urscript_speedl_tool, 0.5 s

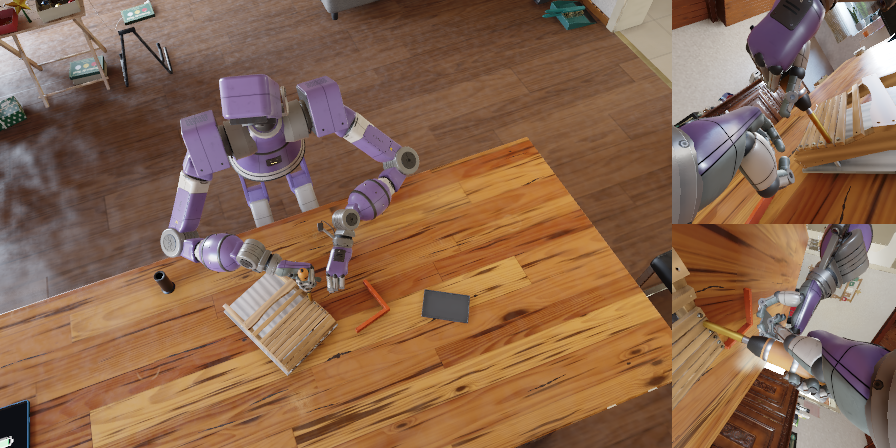R -169 1439 661, 46 37 -81, 86 5 51, 0, tips 66 96 78, 21 32 75, 5 28 62, -11 28 52. L -116 1532 729, -8 89 -45, 16 45 88, 2, tips 18 -34 106, 18 -60 108, 7 -43 74, -10 -40 66. Base. Camera 2397, -6 84 53, 100 7 0

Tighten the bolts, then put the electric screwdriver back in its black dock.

speedl(in_tool([0.003, 0.000, 0.001, 0.00, 0.00, 0.00]), a=5) # right
rq_move(255) # right
set_thumb([0.000, 0.000, 0.000]) # right
set_index([0.000, 0.000, 0.000]) # right
set_middle([0.000, 0.000, 0.000]) # right
set_ring([0.000, 0.000, 0.000]) # right
speedl(in_tool([0.000, 0.000, 0.000, 0.00, 0.00, 0.00]), a=5) # left
rq_move(250) # left
set_thumb([0.000, 0.000, 0.000]) # left
set_index([0.000, 0.000, 0.000]) # left
set_middle([0.000, 0.000, 0.000]) # left
set_ring([0.000, 0.000, 0.000]) # left
set_base([0.000, 0.000, 0.000])
